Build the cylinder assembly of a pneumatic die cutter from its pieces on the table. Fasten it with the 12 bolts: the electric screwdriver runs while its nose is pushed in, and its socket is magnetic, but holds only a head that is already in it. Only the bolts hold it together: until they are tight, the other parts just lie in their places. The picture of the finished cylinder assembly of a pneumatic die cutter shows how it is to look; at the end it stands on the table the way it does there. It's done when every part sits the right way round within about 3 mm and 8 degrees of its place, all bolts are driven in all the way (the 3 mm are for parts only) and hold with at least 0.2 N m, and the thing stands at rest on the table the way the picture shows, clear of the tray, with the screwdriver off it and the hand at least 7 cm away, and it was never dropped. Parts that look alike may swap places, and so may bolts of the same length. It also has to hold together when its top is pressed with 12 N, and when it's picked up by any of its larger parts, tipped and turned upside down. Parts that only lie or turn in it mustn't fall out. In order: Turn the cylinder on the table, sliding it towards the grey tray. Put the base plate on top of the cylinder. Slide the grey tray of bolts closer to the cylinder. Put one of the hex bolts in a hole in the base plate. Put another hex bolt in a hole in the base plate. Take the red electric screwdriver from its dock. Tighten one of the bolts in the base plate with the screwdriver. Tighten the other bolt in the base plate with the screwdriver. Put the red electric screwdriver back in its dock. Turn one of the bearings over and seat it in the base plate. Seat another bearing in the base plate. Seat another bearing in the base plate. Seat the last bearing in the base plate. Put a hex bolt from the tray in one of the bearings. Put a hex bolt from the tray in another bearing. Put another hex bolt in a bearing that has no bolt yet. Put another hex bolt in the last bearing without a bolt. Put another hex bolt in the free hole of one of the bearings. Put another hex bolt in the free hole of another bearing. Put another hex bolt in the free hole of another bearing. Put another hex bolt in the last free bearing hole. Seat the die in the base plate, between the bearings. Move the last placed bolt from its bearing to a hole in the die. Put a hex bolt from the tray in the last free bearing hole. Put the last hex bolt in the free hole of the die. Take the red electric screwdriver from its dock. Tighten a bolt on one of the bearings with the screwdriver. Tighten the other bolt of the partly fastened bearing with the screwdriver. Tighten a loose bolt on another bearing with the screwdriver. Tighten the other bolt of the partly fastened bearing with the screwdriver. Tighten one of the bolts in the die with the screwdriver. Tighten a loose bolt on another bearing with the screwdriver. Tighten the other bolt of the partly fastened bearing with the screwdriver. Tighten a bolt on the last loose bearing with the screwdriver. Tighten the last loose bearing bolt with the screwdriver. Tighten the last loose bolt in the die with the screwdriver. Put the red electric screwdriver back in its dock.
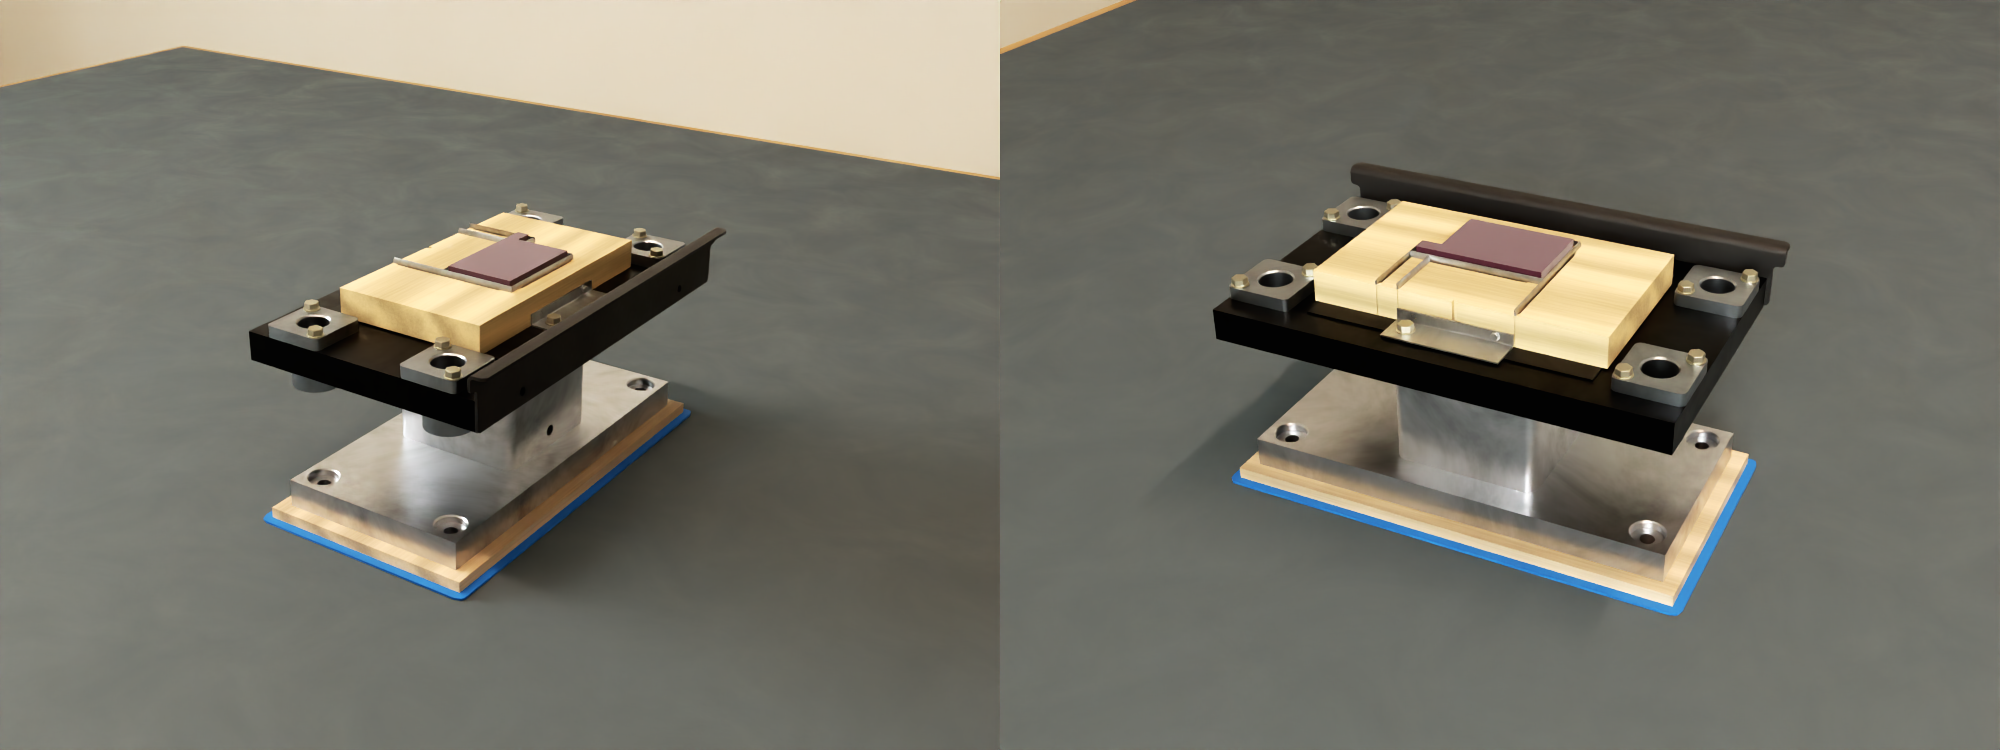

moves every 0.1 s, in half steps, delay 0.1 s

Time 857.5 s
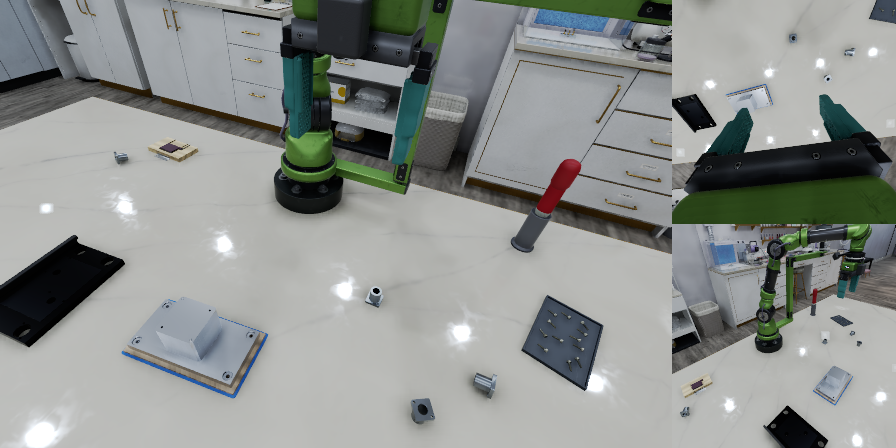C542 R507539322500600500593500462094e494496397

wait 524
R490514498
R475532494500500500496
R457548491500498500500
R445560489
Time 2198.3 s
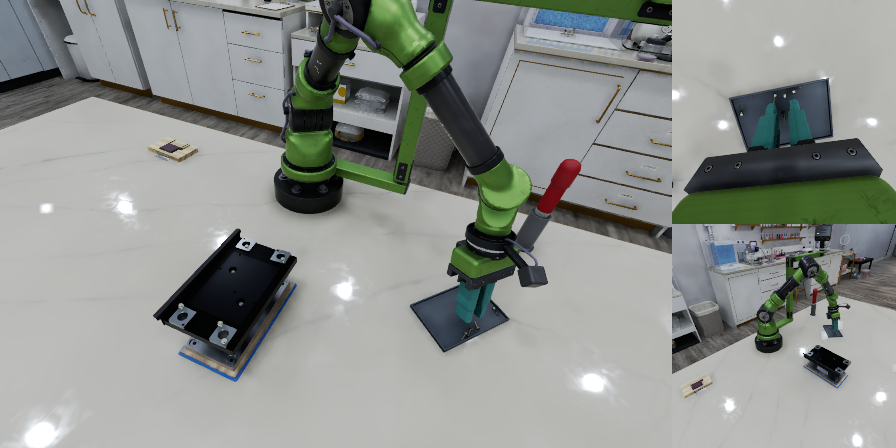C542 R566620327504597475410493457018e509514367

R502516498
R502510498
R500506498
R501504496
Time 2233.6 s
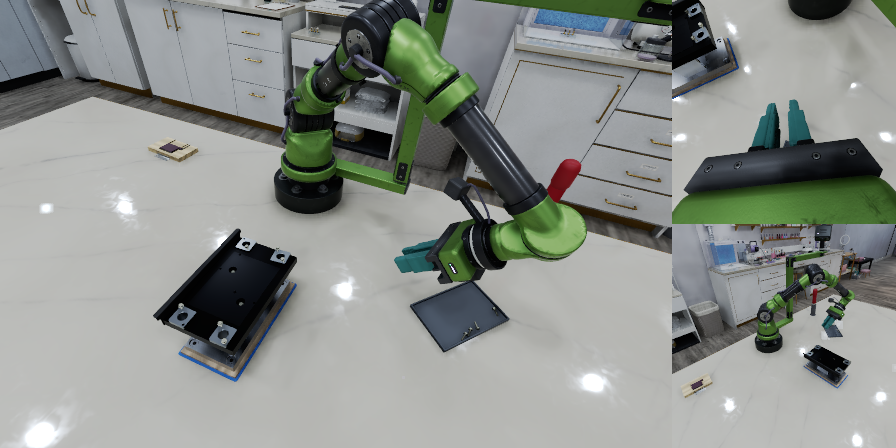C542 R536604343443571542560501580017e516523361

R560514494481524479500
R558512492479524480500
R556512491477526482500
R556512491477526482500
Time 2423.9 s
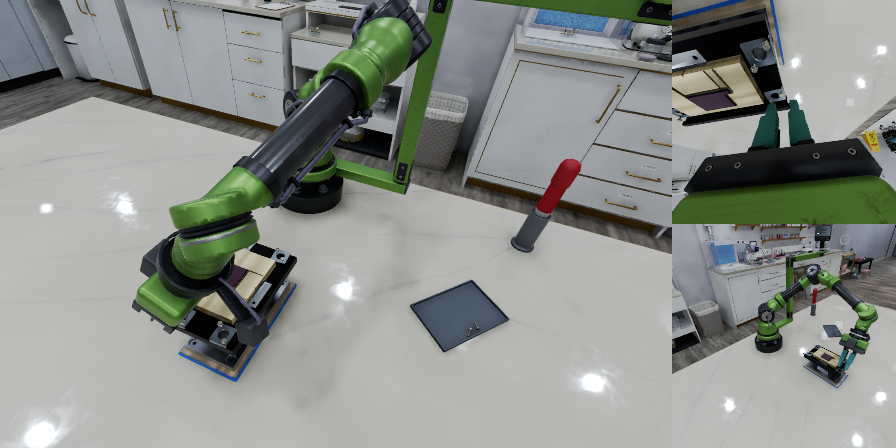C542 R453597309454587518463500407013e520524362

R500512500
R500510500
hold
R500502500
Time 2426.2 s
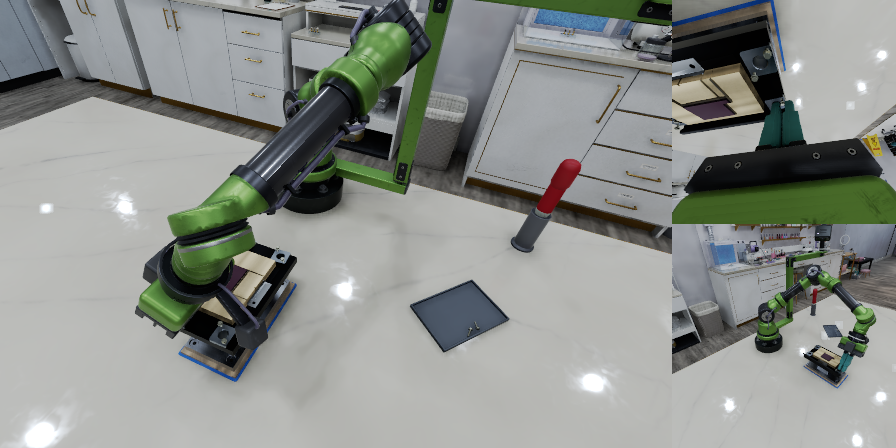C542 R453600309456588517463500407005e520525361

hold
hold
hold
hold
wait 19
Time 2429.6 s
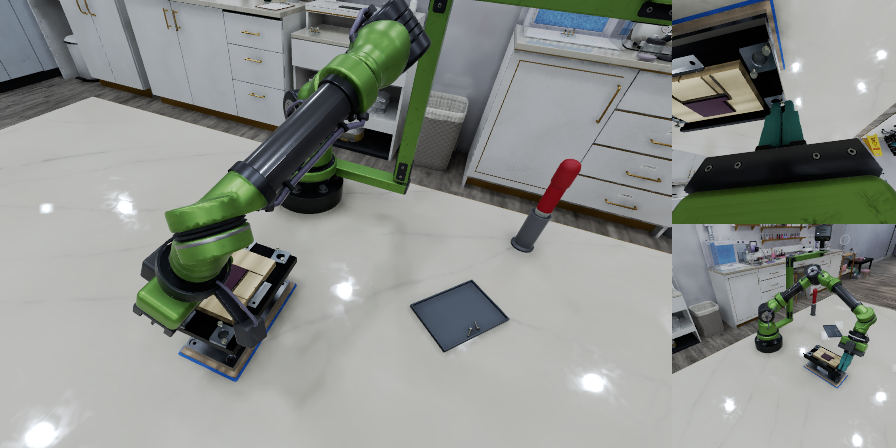C542 R453599309456588517463500407005e519525361

hold
hold
hold
hold
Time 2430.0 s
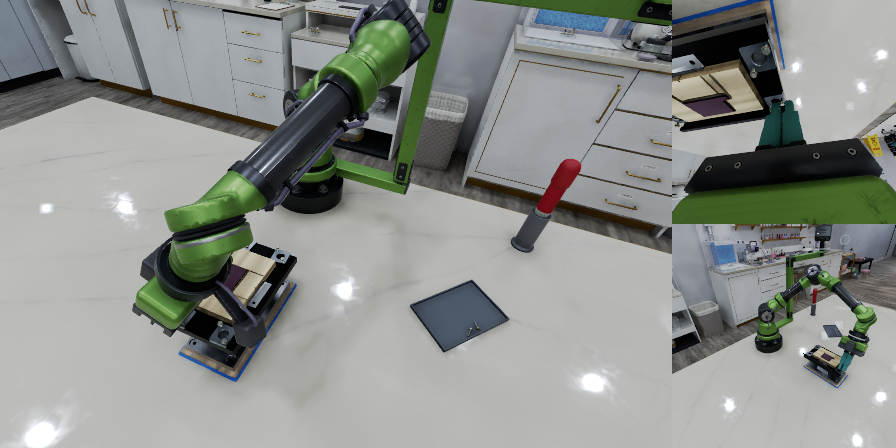C542 R453599309456588517463500407005e519525361

hold
hold
R500494502
R502478502
R505466509
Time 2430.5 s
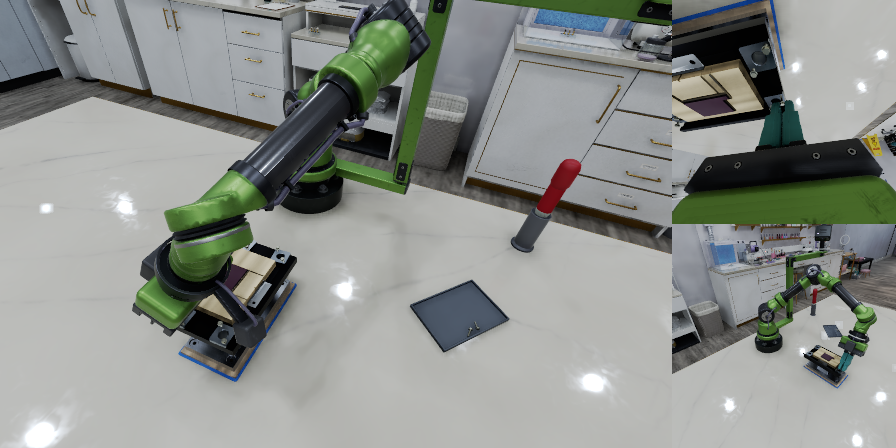C542 R453599309456588517463499407005e519525361

R511476532502500500500e499466532
R513494555e494452546
R514498563502500502500e489448553
R514496563504500503500e485450554
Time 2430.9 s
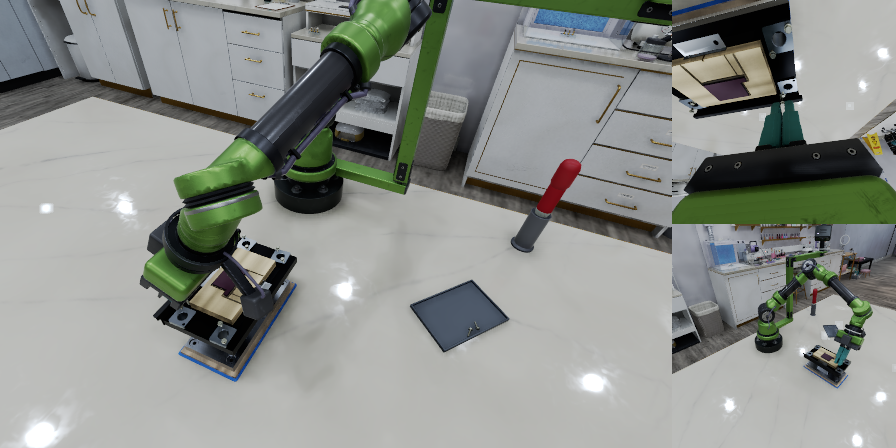C542 R454594316456588517463500407005e519517368

R514498563504500503500e479452553
R512502561e475458551
R511510553502500500500e477468541
R509516540502500500500e481480525
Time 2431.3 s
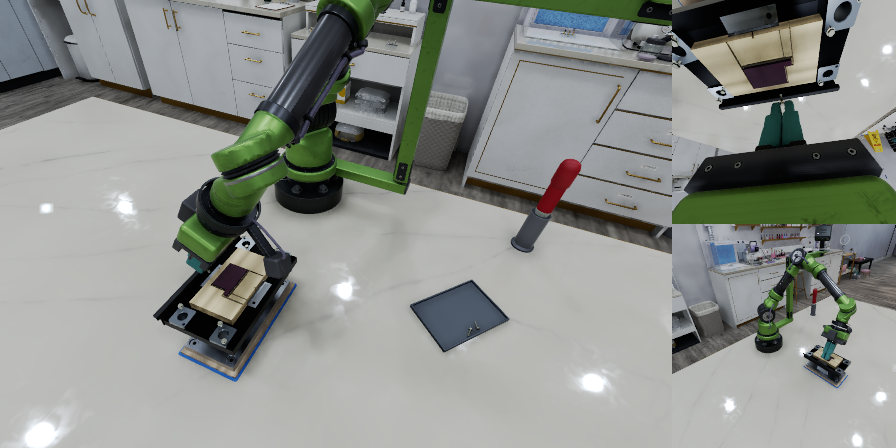C542 R457594328454587519463501407005e515507380

R503516521
R499516506e491500494
R500512500
R502506498e490498496
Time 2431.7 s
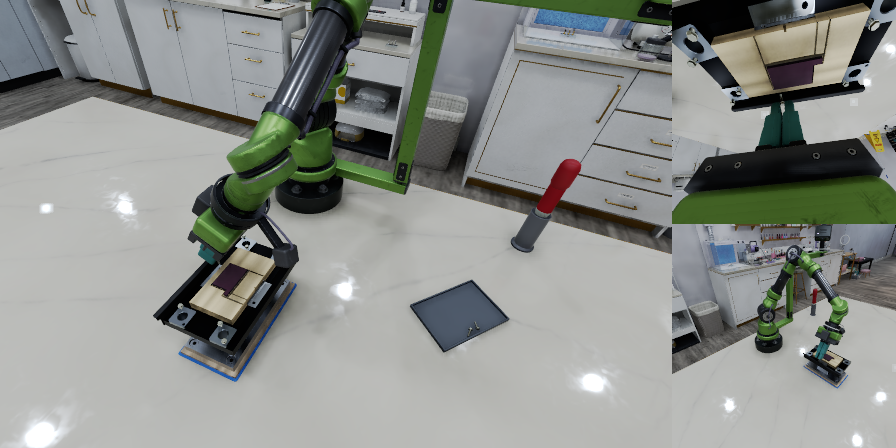C542 R458597335454586519463501407005e512504383

hold
R500500500e488496500
hold
hold
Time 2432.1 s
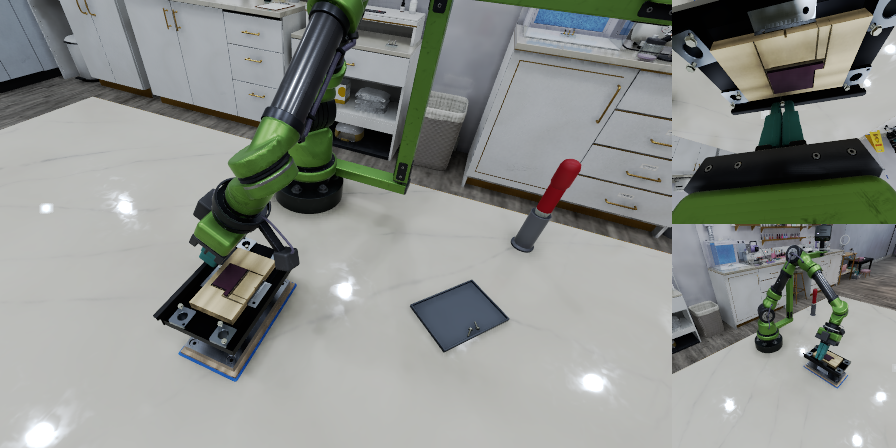C542 R458598335454587519463501407005e510504383

hold
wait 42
R500500500500500502500
R502500500497500508500e499498504
R502500500494500513500e499496508
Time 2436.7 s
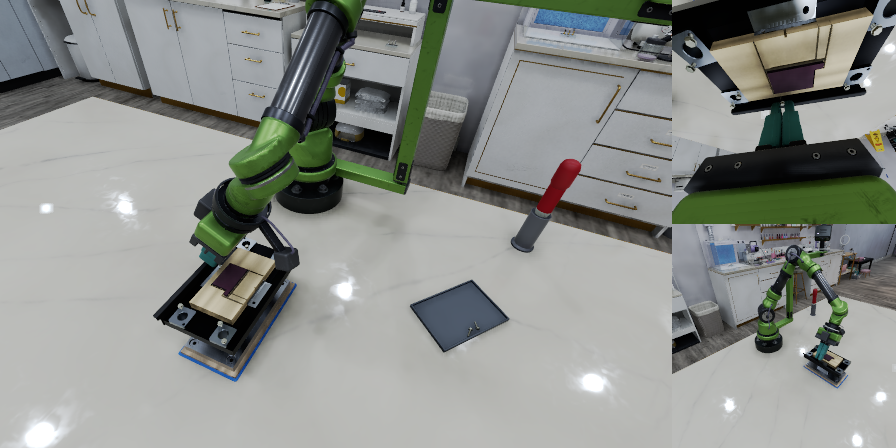C542 R458598335453586519463500407005e510504383

R502500502494500511500
R502500502497500508500e497496506
R502498500499500506500
Re494498501
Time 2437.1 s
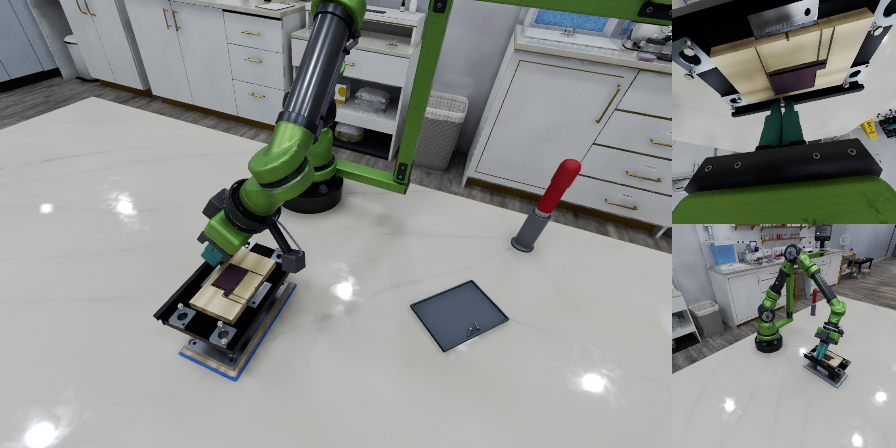C542 R459598335446583516464494407005e509503384

hold
hold
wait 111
R498502500
Re492498499
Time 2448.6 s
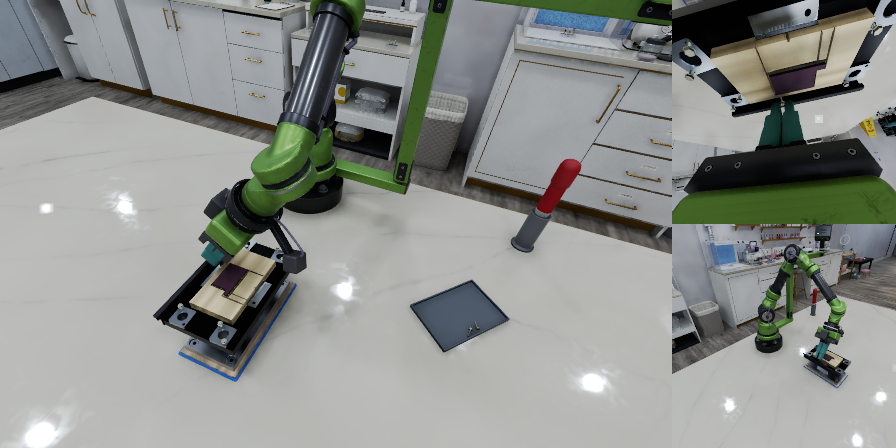C542 R459598335446582516464494407005e509503384

R498504500
R500504498e492498499
R500504498
R500504500e490498498
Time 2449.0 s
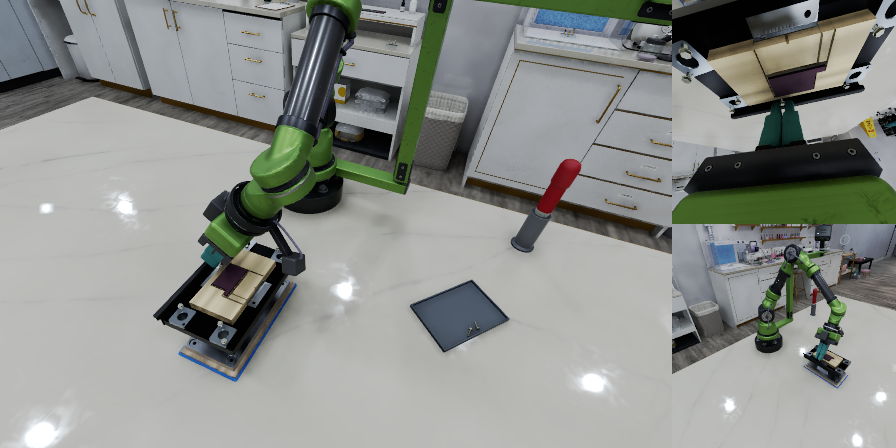C542 R459599335446582516464494407005e507503384

R500504500
R500504500
R502506500e492500499
R500506500
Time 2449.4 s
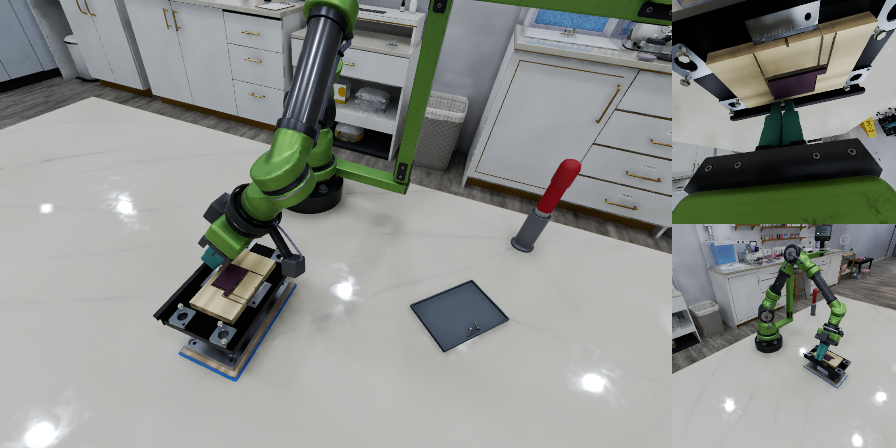C542 R459600335446582516464494407005e506503383

R500506502
R500506502
hold
R500502500
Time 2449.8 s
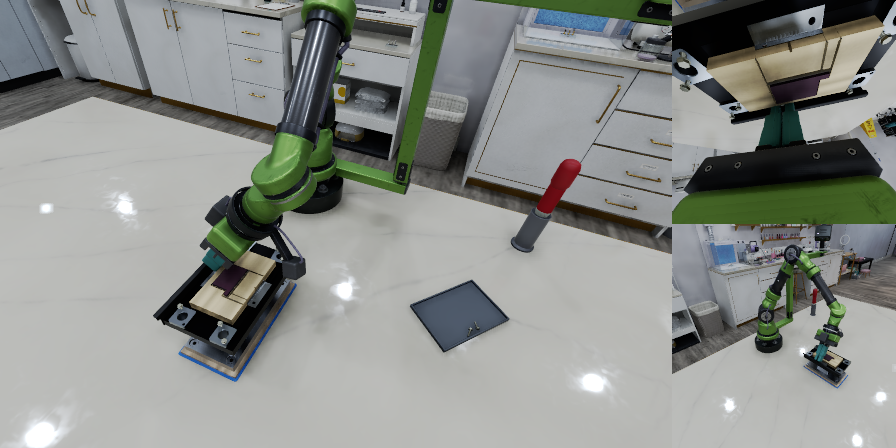C542 R459601335446582516464494407005e505503383

hold
hold
hold
hold
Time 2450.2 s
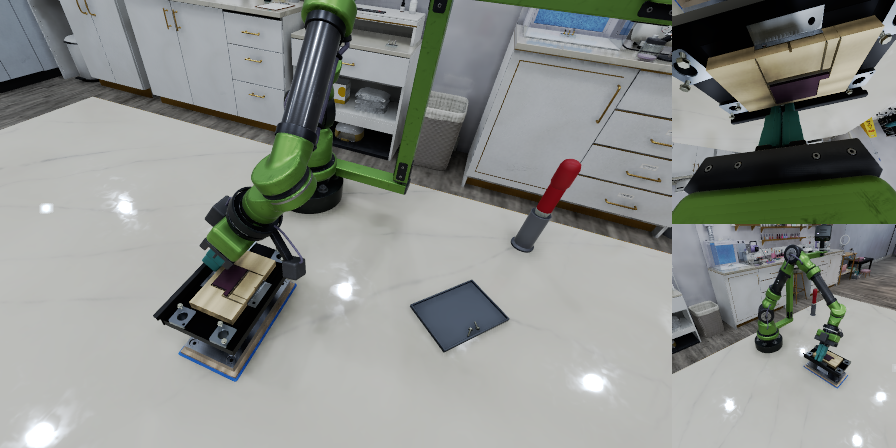C542 R459601335445582516464494407005e505503383

hold
hold
hold
hold
